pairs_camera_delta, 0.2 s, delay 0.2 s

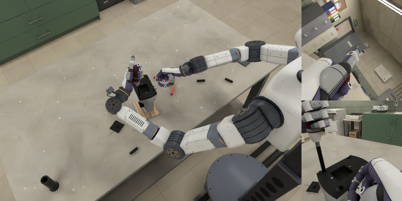R 48 -71 1213, -46 80 39, -77 -58 27, 0, tips 18 41 106, 19 53 107, 7 44 67, -10 41 60, -21 40 55. L -15 -141 1058, 93 -36 -6, 30 85 -44, 0, tips 68 -94 79, 22 -39 77, 5 -36 73, -11 -32 67, -29 -43 73. Base. Camera 1165, -6 -58 -81

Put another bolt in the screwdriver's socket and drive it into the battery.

R: position x=+0 y=+0 z=+0 thumb thumb_x=+0 thumb_y=+1 thumb_z=+0 index index_x=+0 index_y=+0 index_z=+0 middle middle_x=+0 middle_y=+0 middle_z=+0 ring ring_x=+0 ring_y=+0 ring_z=+0 little little_x=+0 little_y=+0 little_z=+0 | L: position x=-1 y=-1 z=+0 rotation rx=+0.0 ry=-0.2 rz=+0.2 thumb thumb_x=-4 thumb_y=-2 thumb_z=+1 index index_x=+0 index_y=+0 index_z=-4 middle middle_x=+0 middle_y=-2 middle_z=-6 ring ring_x=+0 ring_y=-2 ring_z=-5 little little_x=+0 little_y=+0 little_z=-1
